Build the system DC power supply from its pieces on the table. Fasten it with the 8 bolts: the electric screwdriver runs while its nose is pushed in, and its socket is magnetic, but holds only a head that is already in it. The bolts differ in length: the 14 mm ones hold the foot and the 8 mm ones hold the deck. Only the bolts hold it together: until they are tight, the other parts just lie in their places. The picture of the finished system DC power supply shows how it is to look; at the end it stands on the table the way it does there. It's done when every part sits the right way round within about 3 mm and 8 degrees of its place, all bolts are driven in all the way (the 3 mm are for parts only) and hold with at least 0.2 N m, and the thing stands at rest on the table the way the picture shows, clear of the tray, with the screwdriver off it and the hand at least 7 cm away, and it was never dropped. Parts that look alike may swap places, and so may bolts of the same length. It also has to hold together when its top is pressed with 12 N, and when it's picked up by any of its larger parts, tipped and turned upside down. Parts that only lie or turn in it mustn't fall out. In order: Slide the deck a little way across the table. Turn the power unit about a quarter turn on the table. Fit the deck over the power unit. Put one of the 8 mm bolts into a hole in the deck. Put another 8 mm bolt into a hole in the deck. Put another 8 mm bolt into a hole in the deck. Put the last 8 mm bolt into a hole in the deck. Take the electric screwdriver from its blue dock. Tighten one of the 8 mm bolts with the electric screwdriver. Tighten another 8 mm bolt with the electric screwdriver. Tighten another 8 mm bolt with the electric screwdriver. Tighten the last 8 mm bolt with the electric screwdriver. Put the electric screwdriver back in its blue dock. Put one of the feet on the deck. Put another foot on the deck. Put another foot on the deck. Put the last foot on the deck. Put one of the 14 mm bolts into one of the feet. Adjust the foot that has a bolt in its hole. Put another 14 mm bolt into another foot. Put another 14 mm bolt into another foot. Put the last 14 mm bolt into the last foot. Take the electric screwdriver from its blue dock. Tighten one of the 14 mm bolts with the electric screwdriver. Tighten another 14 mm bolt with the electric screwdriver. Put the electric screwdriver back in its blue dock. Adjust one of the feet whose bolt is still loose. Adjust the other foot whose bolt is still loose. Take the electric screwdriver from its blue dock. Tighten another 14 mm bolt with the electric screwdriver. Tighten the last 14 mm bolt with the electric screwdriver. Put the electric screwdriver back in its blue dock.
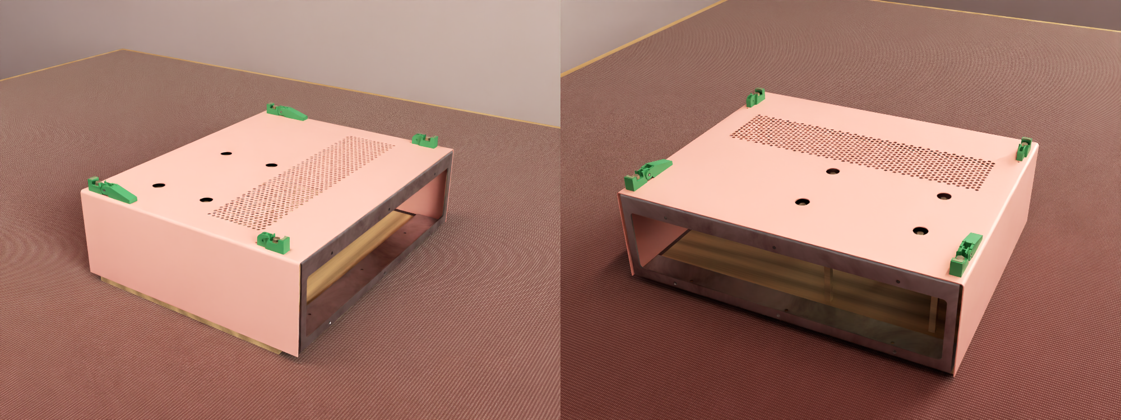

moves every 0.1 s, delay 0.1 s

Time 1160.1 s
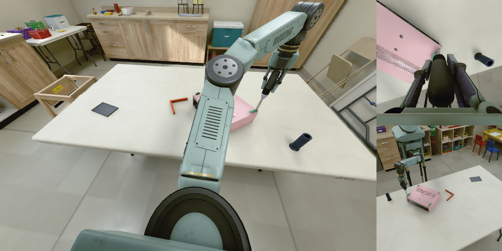C549 R592578378503600499588497453032e521542326

hold
hold
hold
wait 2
R500502500
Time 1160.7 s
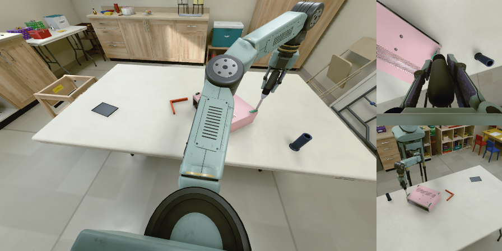C549 R592578378503600499588497453032e521542326

hold
R499502500
R499501501
hold
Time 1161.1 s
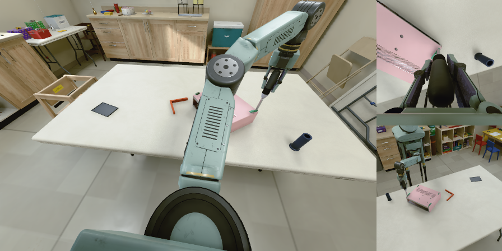C549 R592577378503600499588497453032e521542326

hold
R499501500
hold
R499501500
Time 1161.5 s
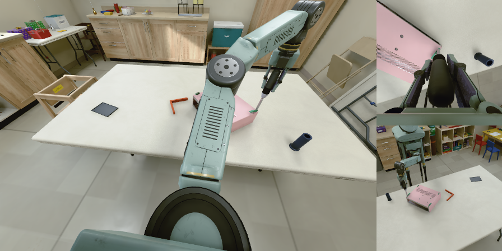C549 R591577378503600499588497453032e521542326

hold
hold
hold
hold
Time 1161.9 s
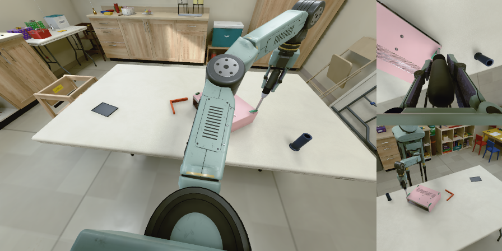C549 R591577378503600499588497453032e521542326

hold
hold
hold
hold
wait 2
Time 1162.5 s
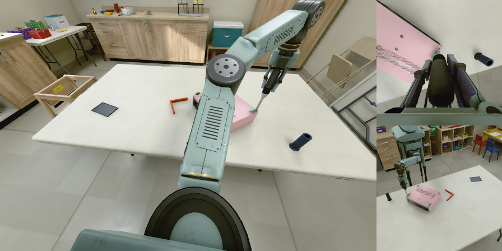C549 R591577378503600499588497453032e521542326

hold
hold
R500501500
hold
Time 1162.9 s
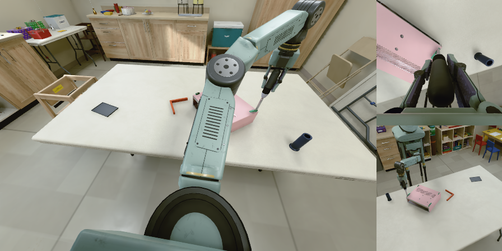C549 R591577378503600499588497453032e521542326

hold
R499501500
hold
hold
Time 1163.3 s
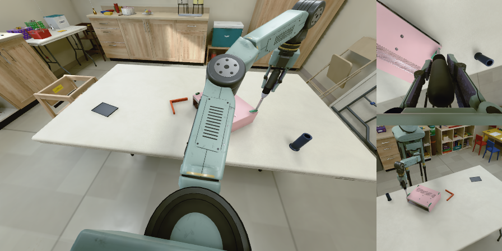C549 R591577378503600499588497453032e521542326

hold
hold
hold
hold
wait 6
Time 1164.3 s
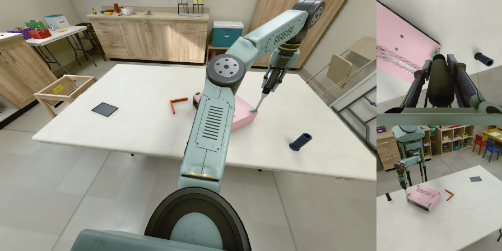C549 R591577378503600499588497453032e521542326

hold
hold
hold
hold
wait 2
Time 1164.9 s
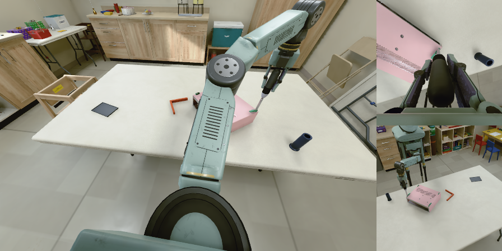C549 R591577378503600499588497453032e521542326

hold
R500500500
R500498500
R499495498
R497492496
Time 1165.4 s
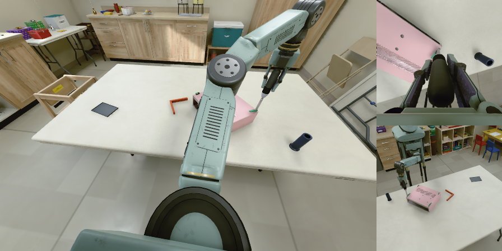C549 R591576378502600499588497453032e521541325

R497492494500499501500
R496494492
R497496493
hold
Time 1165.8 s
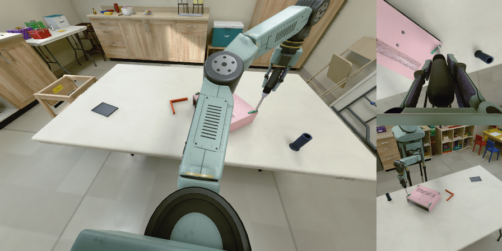C549 R590574375501600499589498454032e518540325

hold
R500499499
hold
hold
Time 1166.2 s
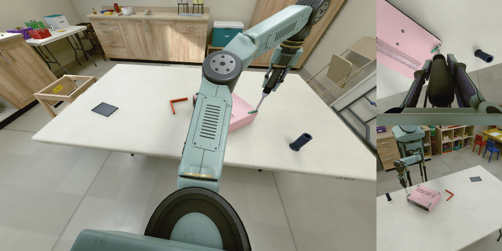C549 R590574374501600499589498454032e518540325

hold
hold
hold
hold
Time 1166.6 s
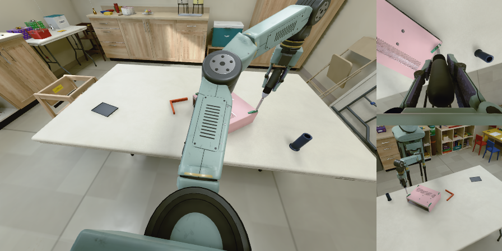C549 R590574374501600499589498454032e518540325

hold
hold
hold
R500499500
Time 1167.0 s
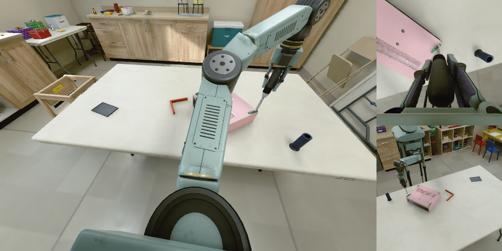C549 R590574374501600499589498454032e518540325

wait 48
R499498499
R495493498500502500500
R489489495500503500500
R478490490500505500500
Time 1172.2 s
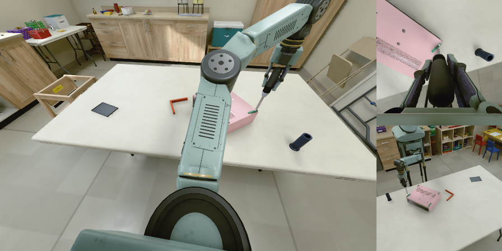C549 R587572373501600499588498452032e515538325

R469494485499507500500
R462497482499508500500
R458498480499508500500
R456499479499509500500
